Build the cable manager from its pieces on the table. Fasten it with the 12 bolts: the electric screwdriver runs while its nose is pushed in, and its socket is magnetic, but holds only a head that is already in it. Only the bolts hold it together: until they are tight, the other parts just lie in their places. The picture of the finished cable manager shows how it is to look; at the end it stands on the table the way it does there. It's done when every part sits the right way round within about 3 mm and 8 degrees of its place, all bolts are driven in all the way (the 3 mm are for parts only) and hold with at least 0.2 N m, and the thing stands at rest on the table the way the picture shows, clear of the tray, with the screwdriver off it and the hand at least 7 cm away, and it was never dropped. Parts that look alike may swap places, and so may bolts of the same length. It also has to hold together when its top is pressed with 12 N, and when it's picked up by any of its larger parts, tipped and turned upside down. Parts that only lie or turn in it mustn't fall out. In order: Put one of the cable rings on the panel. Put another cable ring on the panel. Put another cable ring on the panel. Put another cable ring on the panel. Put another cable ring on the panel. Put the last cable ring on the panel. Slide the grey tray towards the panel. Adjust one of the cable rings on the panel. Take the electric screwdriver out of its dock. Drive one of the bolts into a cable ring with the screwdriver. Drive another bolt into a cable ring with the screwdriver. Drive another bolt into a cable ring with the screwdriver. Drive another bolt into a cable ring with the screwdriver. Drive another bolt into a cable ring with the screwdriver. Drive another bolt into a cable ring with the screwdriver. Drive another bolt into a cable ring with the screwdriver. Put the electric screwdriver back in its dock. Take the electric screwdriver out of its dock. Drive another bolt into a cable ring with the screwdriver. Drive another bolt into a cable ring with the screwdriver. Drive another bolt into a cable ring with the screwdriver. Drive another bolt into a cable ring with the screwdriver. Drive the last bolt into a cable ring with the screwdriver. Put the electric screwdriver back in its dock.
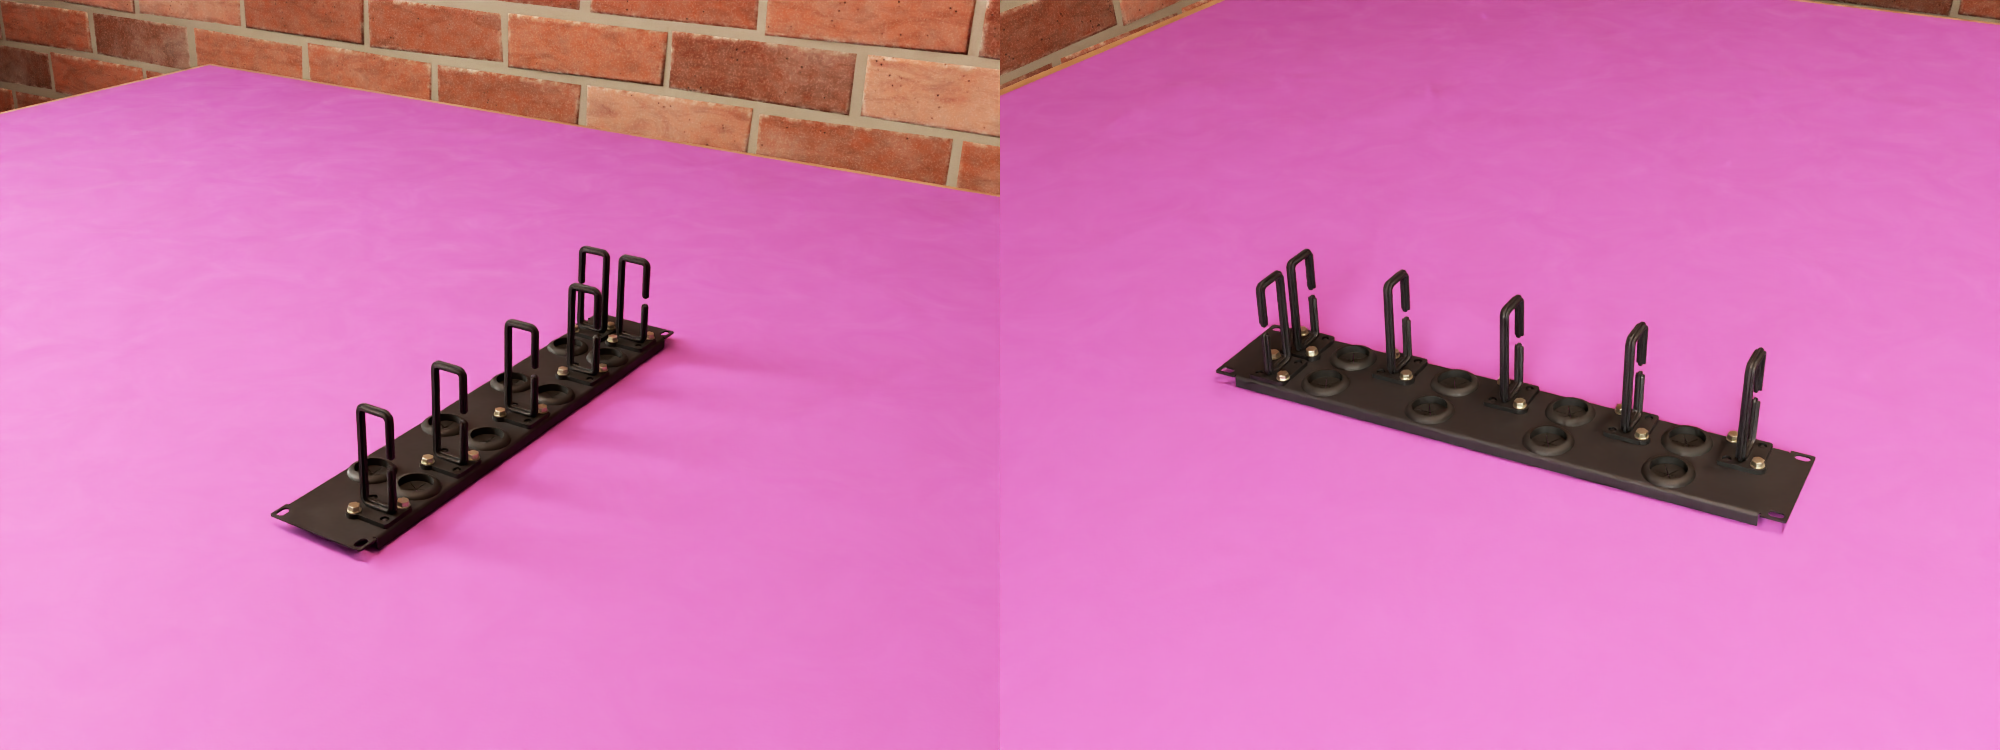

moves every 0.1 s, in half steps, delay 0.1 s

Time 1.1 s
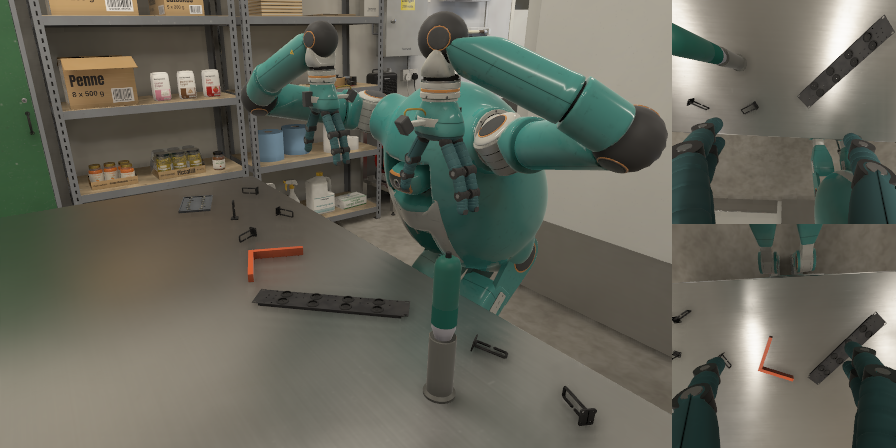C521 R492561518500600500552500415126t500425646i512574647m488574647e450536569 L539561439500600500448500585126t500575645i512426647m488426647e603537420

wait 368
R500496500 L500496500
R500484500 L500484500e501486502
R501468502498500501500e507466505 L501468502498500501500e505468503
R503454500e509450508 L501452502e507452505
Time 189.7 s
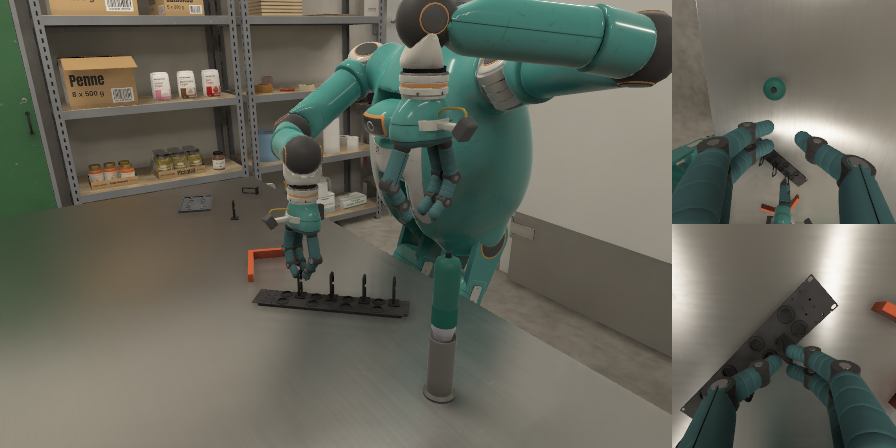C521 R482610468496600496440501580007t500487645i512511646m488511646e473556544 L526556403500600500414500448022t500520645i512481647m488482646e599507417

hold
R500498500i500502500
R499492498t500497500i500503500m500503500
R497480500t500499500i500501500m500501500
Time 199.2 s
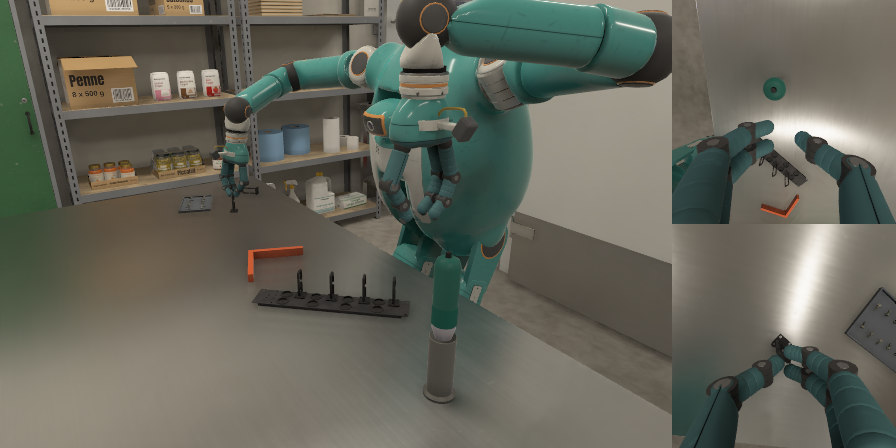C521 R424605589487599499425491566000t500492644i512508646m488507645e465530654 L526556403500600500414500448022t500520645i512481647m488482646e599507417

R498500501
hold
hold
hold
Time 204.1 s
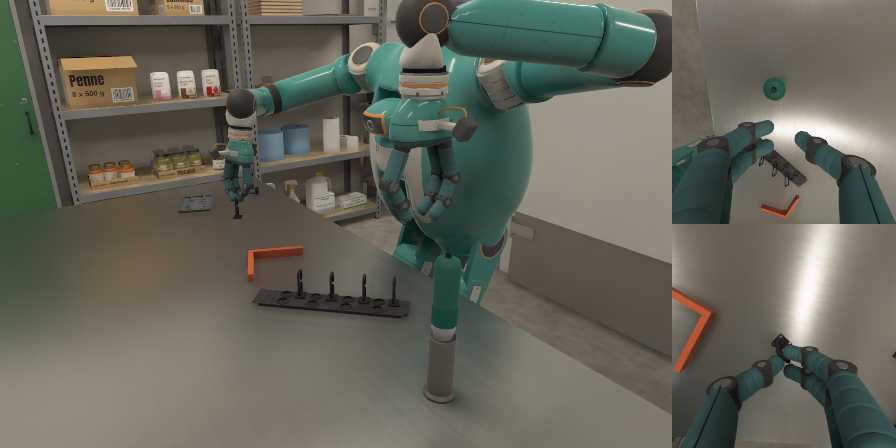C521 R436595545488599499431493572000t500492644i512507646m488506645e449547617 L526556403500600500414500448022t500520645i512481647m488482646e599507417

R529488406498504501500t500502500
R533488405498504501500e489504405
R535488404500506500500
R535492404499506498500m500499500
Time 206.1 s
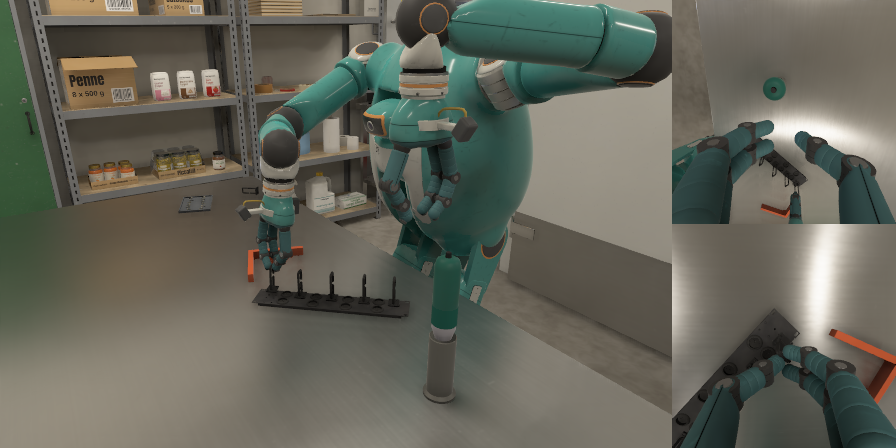C521 R467607472489599500442494581000t500492645i512507646m488505645e468552546 L526556403500600500414500448022t500520645i512481647m488482646e599507417

hold
Ri500495498
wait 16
R500502500499500498500
R502504499498500494500
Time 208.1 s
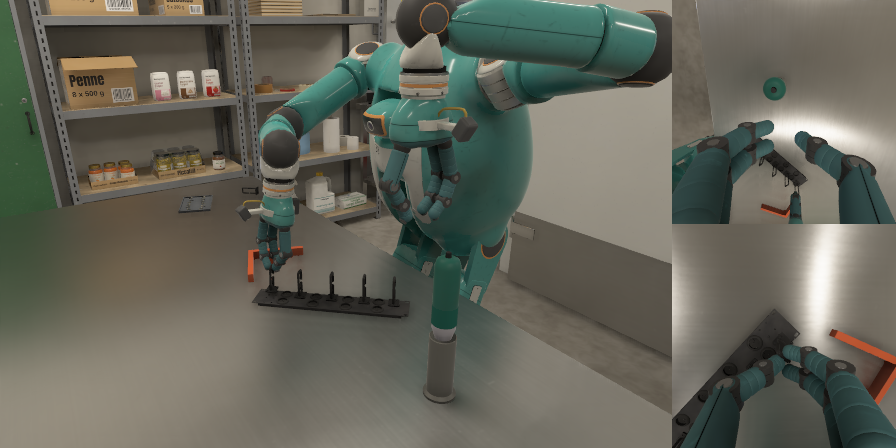C521 R467607472489599500442494581000t500493645i512507646m488505645e468552547 L526556403500600500414500448022t500520645i512481647m488482646e599507417

R500506500499500493500
R500506500499500493500
R500504500
R500504500
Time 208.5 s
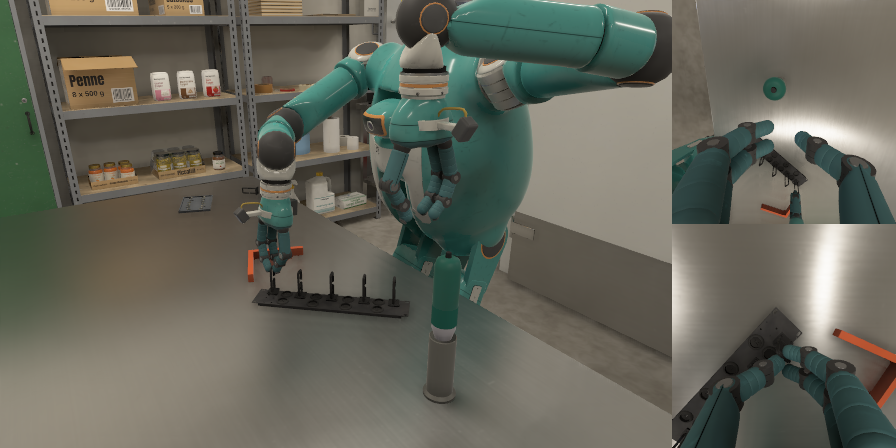C521 R467608471493600499442497581000t500493645i512507646m488505645e468553547 L526556403500600500414500448022t500520645i512481647m488482646e599507417

R499504498
hold
R500504500
hold
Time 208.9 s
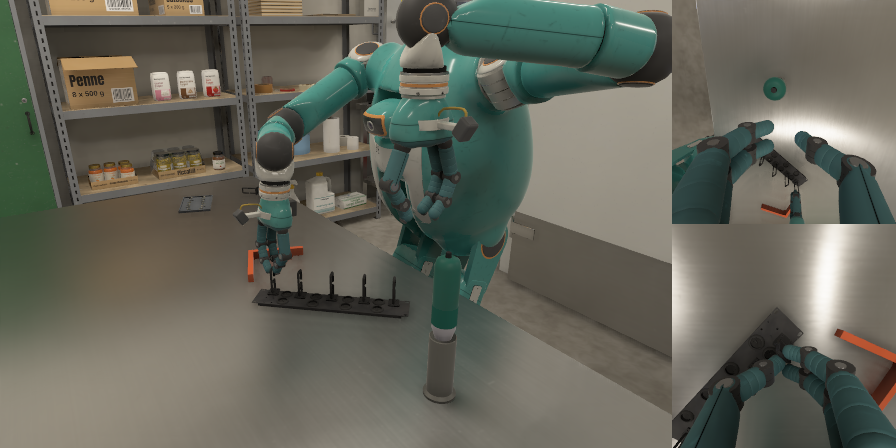C521 R467609471494600499442498581000t500493645i512507646m488505645e468553547 L527556403500600500414500448022t500520645i512481647m488482646e599507417

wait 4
Rm500499500
hold
hold
Rt500503499
hold
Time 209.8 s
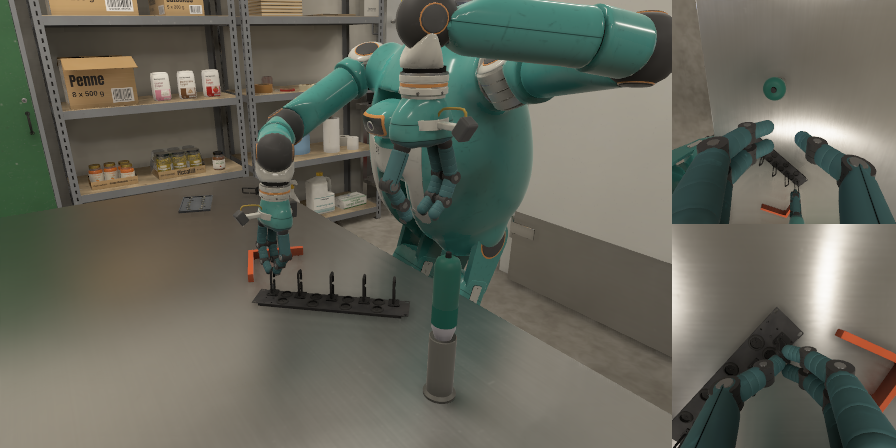C521 R467609471494600499442498581000t500493645i512506646m488504646e468553547 L526556403500600500414500448022t500520645i512481647m488482646e599507417

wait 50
Rt500502500i500498500
R500502497t500499500i500499500
Rt500498500i500501500m500502500
R500502500i500502500
hold
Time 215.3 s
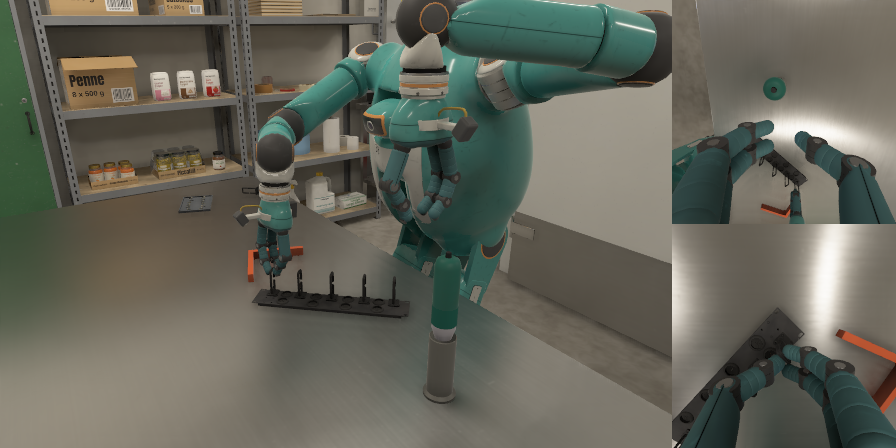C521 R467610471494600499442498581000t500492645i512507647m488505646e468553547 L527556403500600500414500448022t500520645i512481647m488482646e599507417

Rt500499500i500501500
Rt500496500i500504499m500505500
Ri500504500m500506501
R500502500t500496500
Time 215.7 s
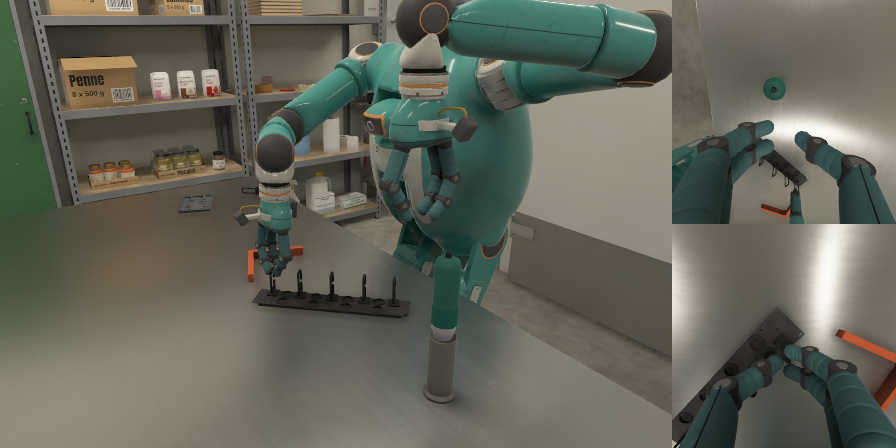C521 R467610471494600499442498581001t500490645i512509646m488507646e468553547 L526556403500600500414500448022t500520645i512481647m488482646e599507417

hold
R500500500t500495500i500505500m500505500
R500496500m500505500
R500490500t500494500i500507500m500507500
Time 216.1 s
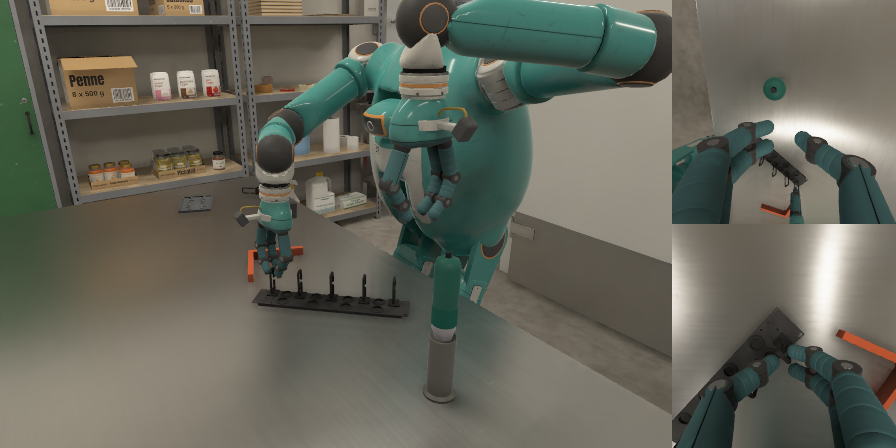C521 R467610471494600499442498581010t500486645i512513646m488512646e468553547 L526556403500600500414500448022t500520645i512481647m488482646e599507417

R500480500e492484499
R496472508t500492500i500508500m500508500
R492468525500498500500t500485500i500515500m500515500
R488474549500496500500t500492500i500508500m500508500
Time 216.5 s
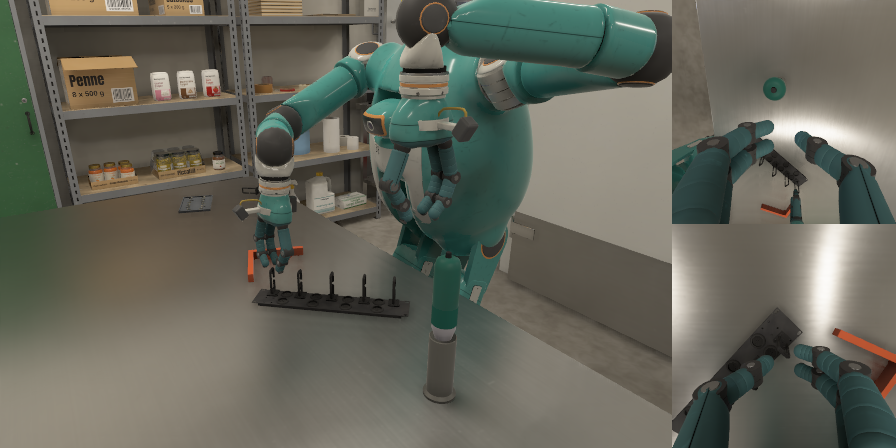C521 R467606472494600498442498581023t500479645i512520646m488519646e467551548 L527556403500600500414500448022t500520645i512481647m488482646e599507417

R482482569501492502500t500488500i500512500m500512500
R476492584503490500500t500495500i500505500m500505500
R474496591503490500500t500488500i500512500m500512500
R474500594503490500500t500483500i500518500m500518500
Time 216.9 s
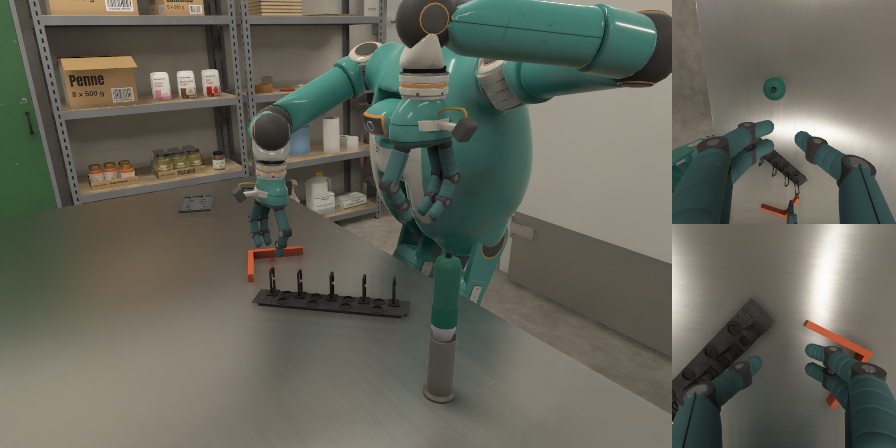C521 R463602485493600498438497578049t500466645i512532647m488532646e459553560 L526556403500600500414500448022t500520645i512481647m488482646e599507417

R474500591503490500500t500476500i500524500m500524500e468502586
R473502593503490500500t500480500i500523500m500523500
R471502597503490500500t500485500
R472502598503490500500t500491500
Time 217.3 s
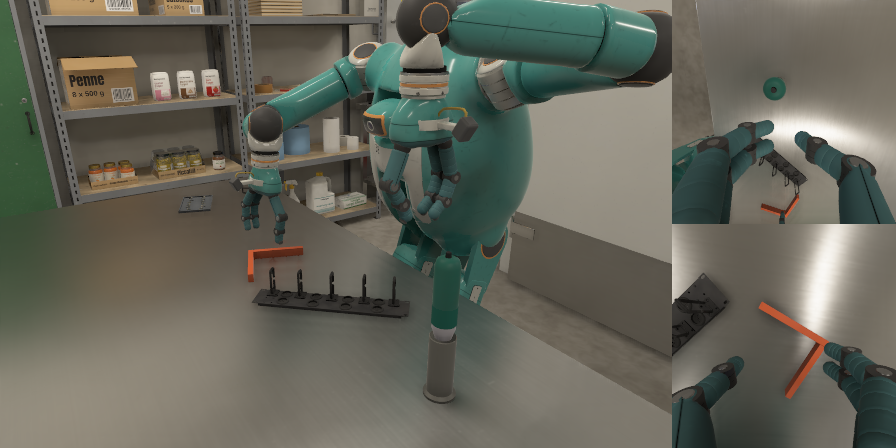C521 R458602506492600499432496573094t500444646i512555647m488555647e452555580 L527556403500600500414500448022t500520645i512481647m488482646e600507417

R469500598503490500500
R468498596503490500500t500499500
R470498595503490500500e495476595
R470498595504490502500
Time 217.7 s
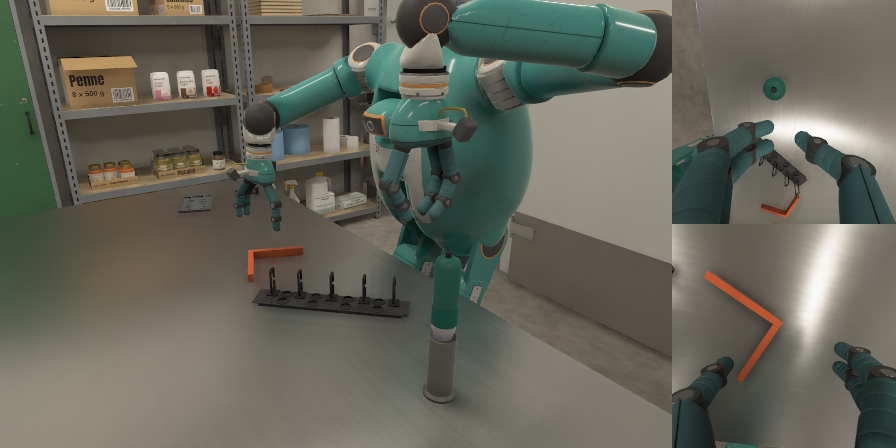C521 R450602529492600500426494567110t500435646i512562647m488562647e449552606 L526556403500600500414500448022t500520645i512481647m488482646e599507417

R468498594503490500500
R470498595503490500500m500501500
R471498594503490500500
R474498594503490500500
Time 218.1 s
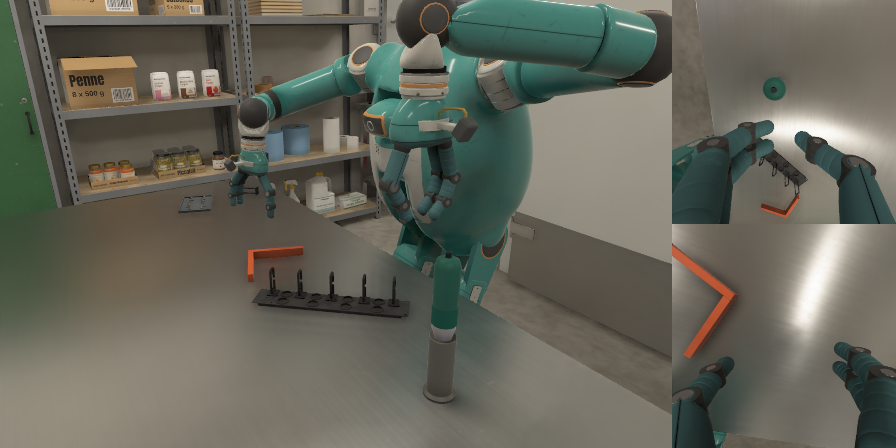C521 R444601547491600501422493562109t500436646i512562647m488562647e450548622 L526556403500600500414500448022t500520645i512481647m488482646e600507417

R474498594501490502500
R472498595501490502500
R472500598503490500500
R474502597503490500500
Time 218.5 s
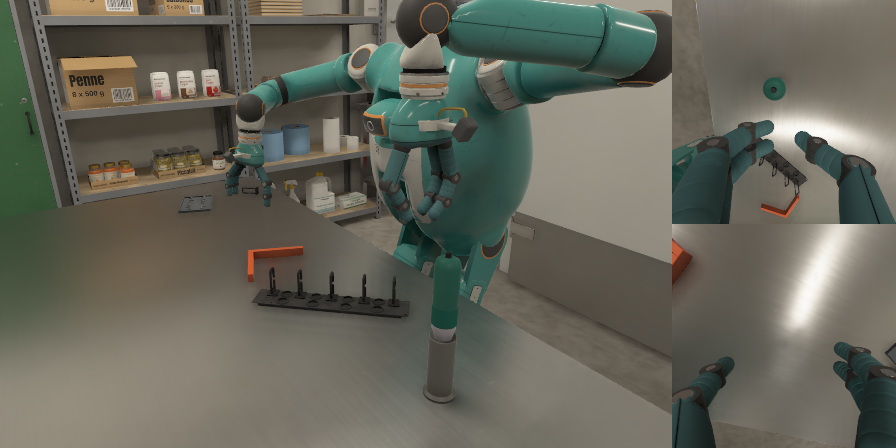C521 R438601570490600501417491555110t500436646i512562647m488563647e459535645 L526556403500600500414500448022t500520645i512481647m488482646e600507417

R473502593503490500500e538432559
R473502590501490502500
R472502595501490502500
R475500598503490500500
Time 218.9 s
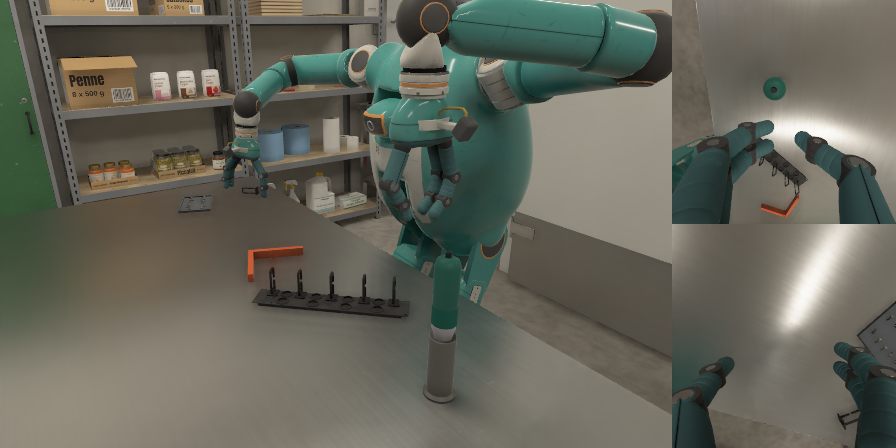C521 R433601588490599502414490549110t500436646i512562647m488563647e465524654 L526556403500600500414500448022t500520645i512481647m488482646e600507417

R474494597504490502500
R471496597503490503500
R468500596501490502500
R471502597503490500500
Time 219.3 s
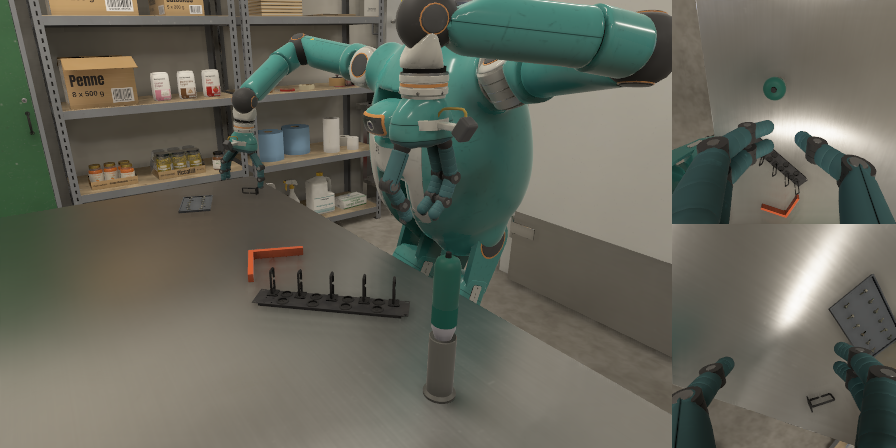C521 R426601612488599502410488541110t500436646i512562647m488563647e475505661 L527556403500600500414500448022t500520645i512481647m488482646e599507417

R475502596503490500500
R476502597503490500500
R473500600503490500500
R473500593501490502500
